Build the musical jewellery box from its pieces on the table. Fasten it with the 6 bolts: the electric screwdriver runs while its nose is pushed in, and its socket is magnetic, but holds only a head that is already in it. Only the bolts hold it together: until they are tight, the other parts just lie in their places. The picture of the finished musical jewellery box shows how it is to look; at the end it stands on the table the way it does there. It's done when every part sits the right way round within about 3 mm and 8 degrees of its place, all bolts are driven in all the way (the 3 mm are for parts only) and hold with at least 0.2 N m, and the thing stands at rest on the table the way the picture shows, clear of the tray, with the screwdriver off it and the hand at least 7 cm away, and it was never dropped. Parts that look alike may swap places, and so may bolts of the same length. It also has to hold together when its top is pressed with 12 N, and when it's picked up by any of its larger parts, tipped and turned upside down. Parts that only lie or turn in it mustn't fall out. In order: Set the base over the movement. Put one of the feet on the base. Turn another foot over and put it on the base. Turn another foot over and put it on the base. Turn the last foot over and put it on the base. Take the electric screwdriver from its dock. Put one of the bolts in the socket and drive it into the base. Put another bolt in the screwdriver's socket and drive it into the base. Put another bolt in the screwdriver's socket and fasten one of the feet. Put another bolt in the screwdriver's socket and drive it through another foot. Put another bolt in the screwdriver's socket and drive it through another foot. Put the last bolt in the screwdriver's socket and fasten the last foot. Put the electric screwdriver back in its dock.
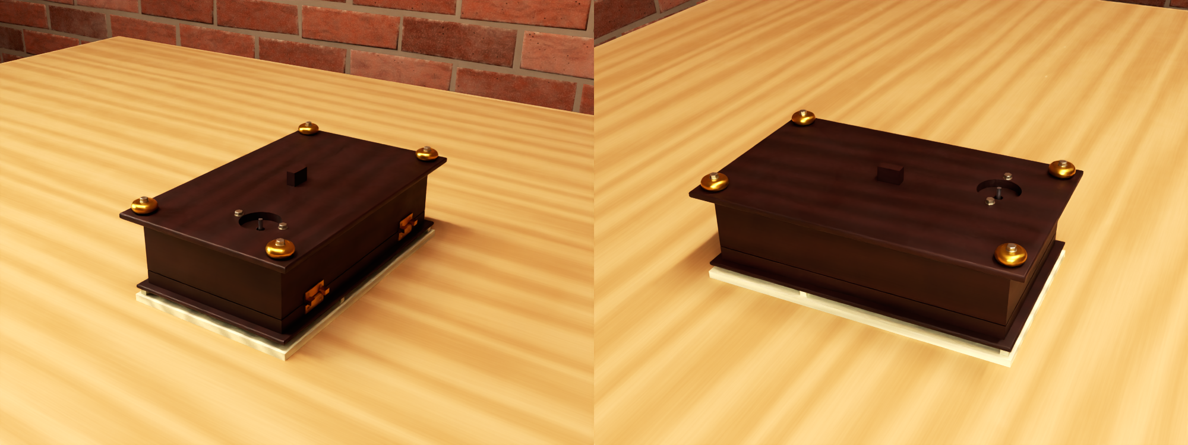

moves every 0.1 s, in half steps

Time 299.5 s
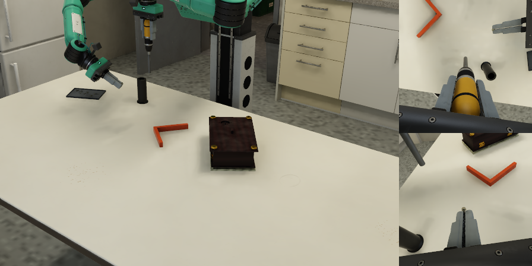C527 R427682705582552476470503405001e368616805 L453637712499600501420499560030e525596657

R582488426485500463500 L537478403e580484472
R583492428488502465500 L542480407
R584494431489500469500e557566435 L544480408
R585494435490500472500 L543480405
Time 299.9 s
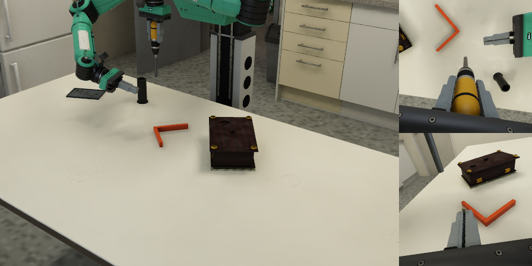C527 R445680689592527472471501404001e378631792 L461633691499600500420499560030e543593652

R586496438491500475500 L540486406
R585496440490502477500 L535492409
R583496441492502482500e566538438 L530502421
R580500446496500490500 L522518446
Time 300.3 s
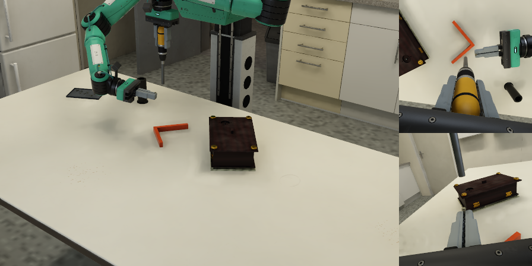C527 R463680675595511471471501404001e392642779 L469633672499600500420499560030e557592650

R568500456498500495500 L512530470
R549502475 L504536491
R528500490 L501526503
L500510506
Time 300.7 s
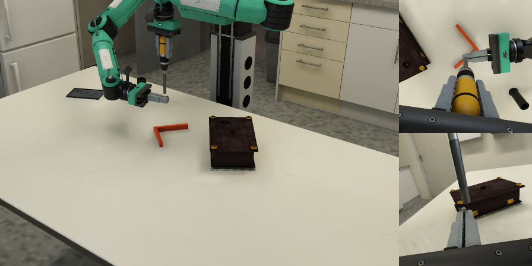C527 R472681669595509471471501404001e400645772 L470640669499600500420499560030e560596650

hold
hold
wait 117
L503498503
L511502505
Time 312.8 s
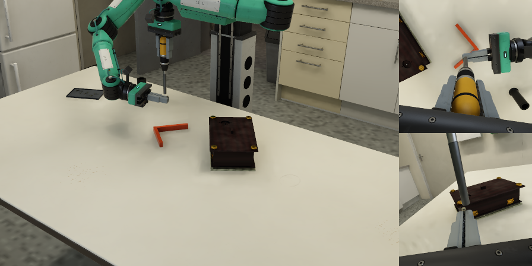C527 R472681669595509471471501404001e400645772 L470640669499600500420499560030e561596651

L515504506
L511504505
L506504502
L504504502
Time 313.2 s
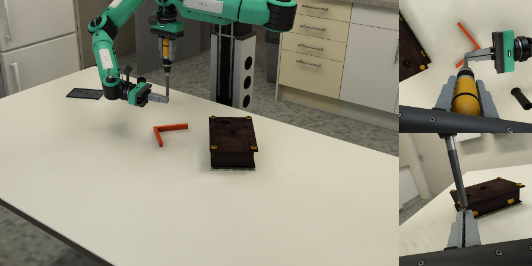C527 R472681669595509471471501404001e400645772 L472642670499600500420499560030e563597651

L501502503
L501504503
L498506504
L498508504
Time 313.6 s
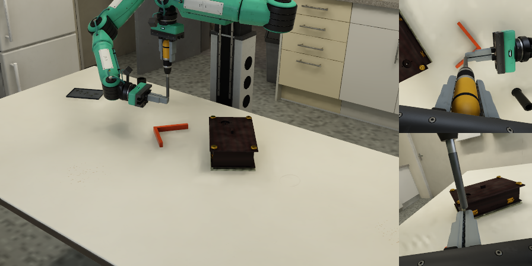C527 R472681670595510471471501404001e400645772 L472643670499600500420499560030e563597651

L498508506
L500508504
L500508504
hold
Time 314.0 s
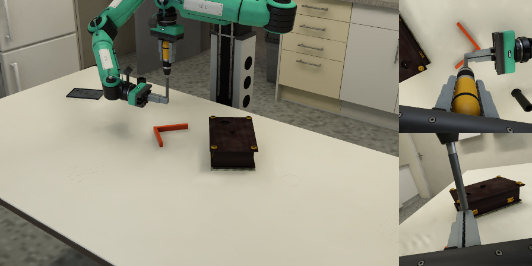C527 R472681670595510471471501404001e400645772 L472644670499600500420499560030e563598651

L500508504
hold
L499504502
R501494503 L501498503
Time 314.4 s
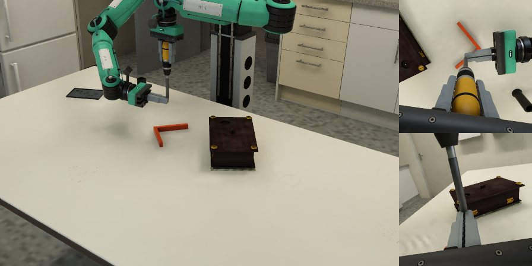C527 R472681669595510471471501404001e400645772 L472645670499600500420499560030e563598651

L501496503
L501494503
L501494503
hold
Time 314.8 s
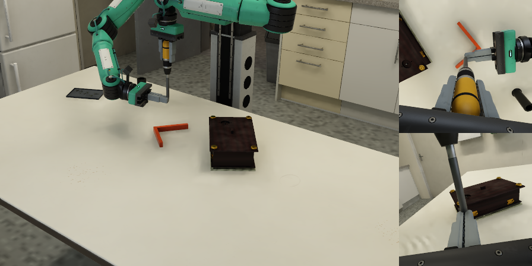C527 R472681669595510471471500404001e400645772 L472644670499600500420499560030e563598651

hold
hold
hold
hold
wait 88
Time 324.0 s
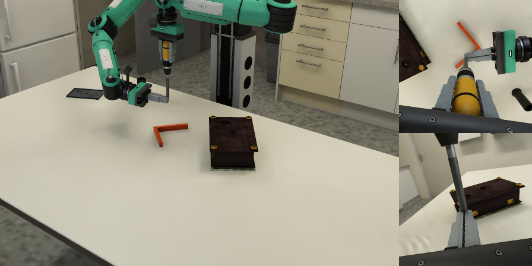C527 R472681669595509471471501404001e400645772 L472644670499600500420499560030e563598651

R501498503500500500514
R501498503500500500513
hold
R498498504
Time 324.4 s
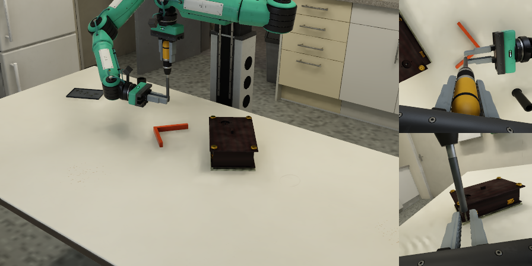C527 R472681669595509471471501404014e400645772 L472644670499600500420499560030e563598651

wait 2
R501498503
hold
R498498504 L501494503
R484498508499500502500 L503482503e498488499
R466498514498500504500 L508470501
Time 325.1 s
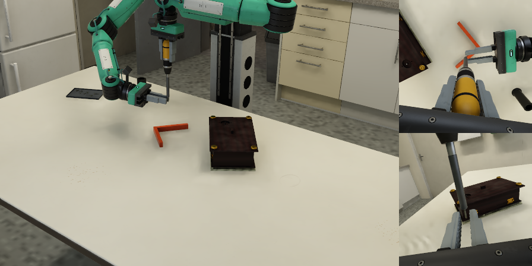C527 R471681670595510471471500404014e399644772 L473643670499600500420499560030e563597651

R446502532495500511500 L529466497
R432510550492498520500 L557470493
R427512567491496529500 L579482487
R428510576491494533500e429454557 L593494479
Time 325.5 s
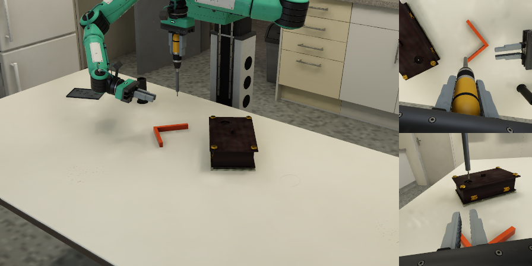C527 R459683677594519471472493404014e388640782 L481638668499600500420499560030e575594651

R427512578489494537500 L599502475e599494521
R426514576490492539500 L599506474
R424516575489488543500 L599512475
R421518576489484547500 L598518477
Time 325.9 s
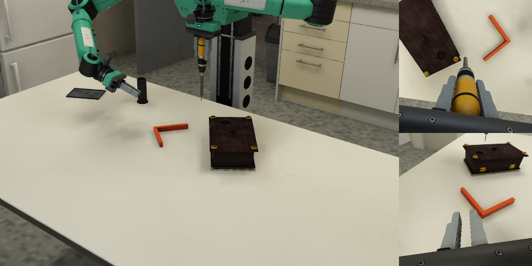C527 R441686696585547474483477404014e375627796 L505640661499600500420499560030e598593658

R423518579490482552500e457426543 L595524478
R424518579491480555500 L593528479
R424520581493476555500 L580536485
R424522581495472554500 L563542489
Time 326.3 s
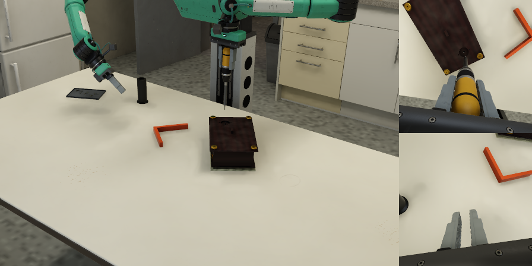C527 R424691713563575480508468406014e366612806 L525647656499600500420499560030e618593668

R420520580497472550500e481440531 L535540495
R418518579499472549500 L510534497
R418518579503474546500 L499518502
R420520580504474543500 L498504504
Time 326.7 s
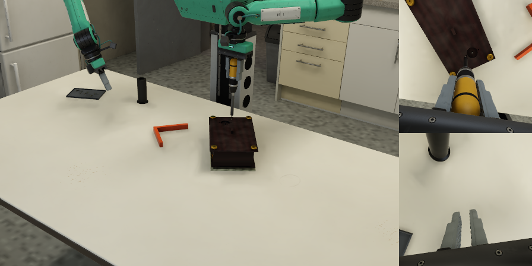C527 R407695730535593489538476411014e362600815 L529655655499600500420499560030e621594671

R420520580504476538500
R421520578505478535500e496478537
R425522577507480531500
R431528580508482527500
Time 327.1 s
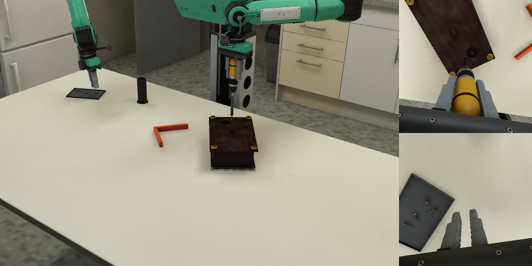C527 R392699745513599496556489418014e361595825 L529654655499600500420500560030e621594671

R437530576505486519500
R445526566504492512500
R458524550
R475524531
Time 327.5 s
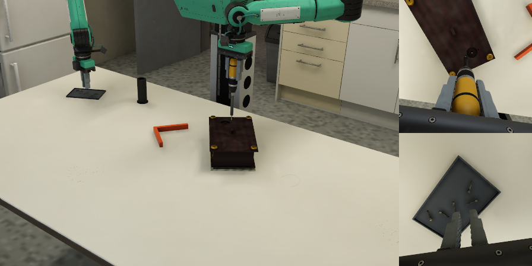C527 R379705760501600500563499423014e362596835 L529654655499600500420499560030e621594671

R487516516
hold
hold
hold
hold
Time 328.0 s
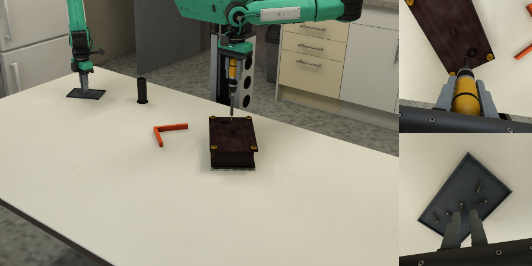C527 R376708763501600500563500422014e362597836 L529654655499600500420500560030e621594671

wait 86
R501500503
R500512504e498500488 L500500500
R498522506 L498504499e493500495
R497522503 L498506499
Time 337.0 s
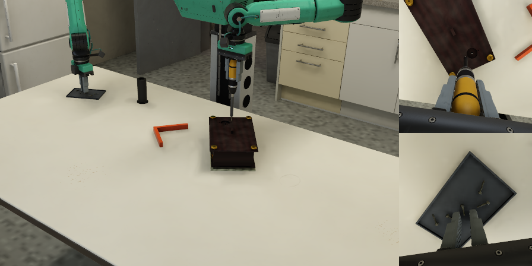C527 R375712763501600500563500422014e362597834 L529655655499600500420500560030e621594670

R500518504 L499504502
R501514503 L500504504
R501510503 L501502503
L501504503
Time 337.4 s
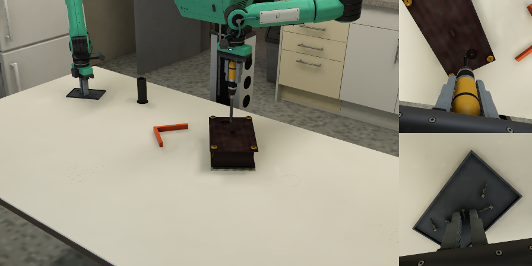C527 R375715764501600500563500423014e362598833 L529657655499600500420499560030e621594670

L501504503
L501504503
R502500501500500500486 L501508503
L502508501
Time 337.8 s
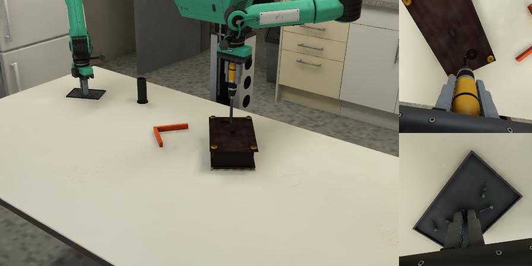C527 R376715764500600500563500422002e362598833 L529658655499600500420500560030e621594670

L502506501
hold
hold
hold
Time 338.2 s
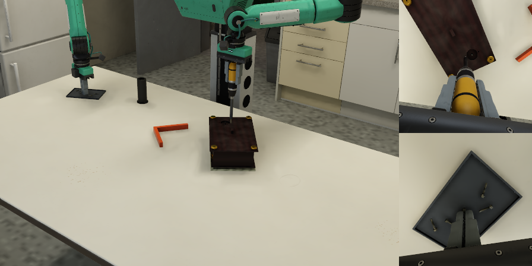C527 R376715764501600500563500422001e362598832 L529658655499600500420500560030e621594670

hold
hold
hold
hold
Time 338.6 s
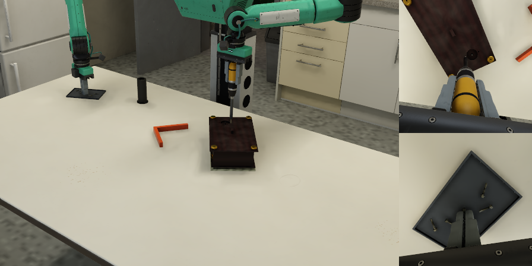C527 R376715764501600500563500422001e362598832 L529658655499600500420500560030e621594670

hold
hold
hold
hold
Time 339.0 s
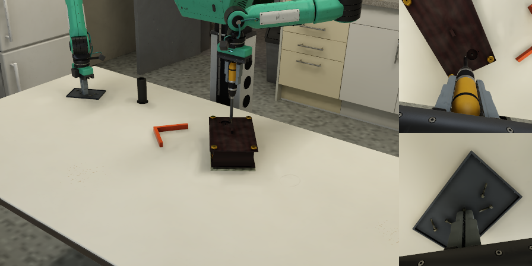C527 R376715764501600500563500422001e362598832 L529658655499600500420500560030e621594670

hold
hold
hold
hold
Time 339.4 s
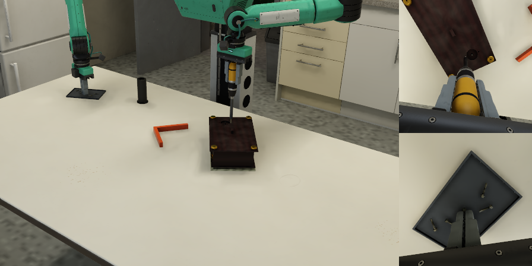C527 R376715764501600500563500422001e362598832 L529658655499600500420500560030e621594670

hold
hold
hold
hold
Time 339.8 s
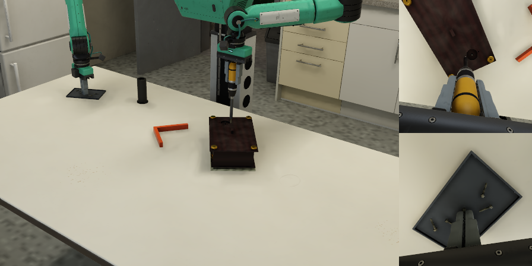C527 R376715764501600500563500422001e362598832 L529658655499600500420500560030e621594670

hold
hold
hold
hold
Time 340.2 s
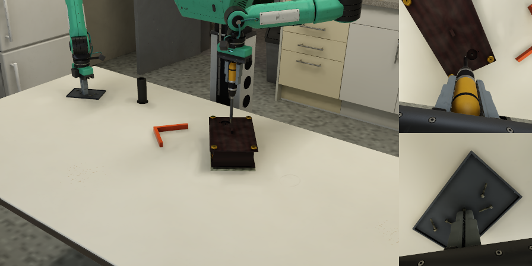C527 R376715764501600500563500423001e362598832 L529658655499600500420500560030e621594670

hold
hold
hold
hold
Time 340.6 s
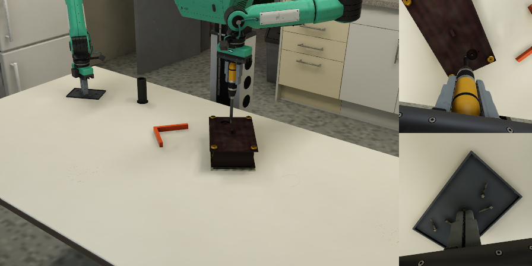C527 R376715764501600500563500423001e362598832 L529658655499600500420500560030e621594670

hold
hold
hold
hold
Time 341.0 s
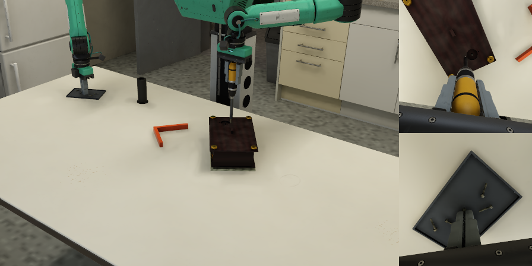C527 R376715764501600500563500423001e362598832 L529658655499600500420500560030e621594670

hold
hold
hold
hold
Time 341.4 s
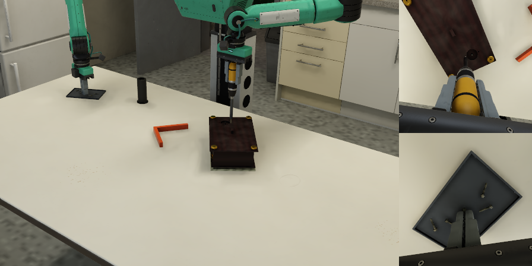C527 R376715764501600500563500423001e362598832 L529658655499600500420500560030e621594670

hold
hold
hold
hold
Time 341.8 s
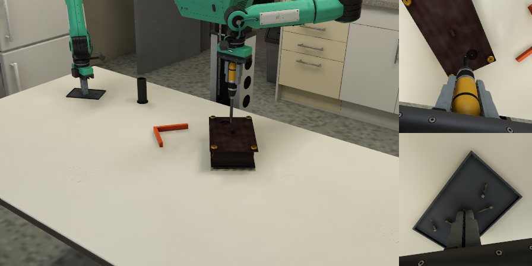C527 R376715764501600500563500423001e362598832 L529658655499600500420500560030e621594670

hold
hold
hold
hold
